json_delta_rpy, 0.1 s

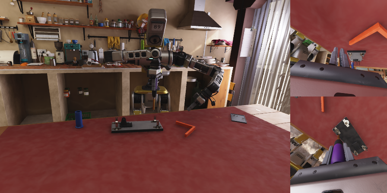R 428 -21 1007, 0 1 -100, 93 -36 0, 30. L 386 225 856, -20 -60 -78, 93 -36 3, 8. Base. Camera 1499 -140 1274, -96 6 -29, 5 100 3

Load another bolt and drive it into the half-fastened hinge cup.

{"right": {"position": {"x": 8.9, "y": -19.2, "z": -1.7}, "rotation": {"roll": -0.3, "pitch": 0.3, "yaw": 5.2}, "grip": 0.00}, "left": {"position": {"x": -2.0, "y": 21.9, "z": -0.9}, "rotation": {"roll": 2.9, "pitch": -1.5, "yaw": -0.3}, "grip": 0.08}}
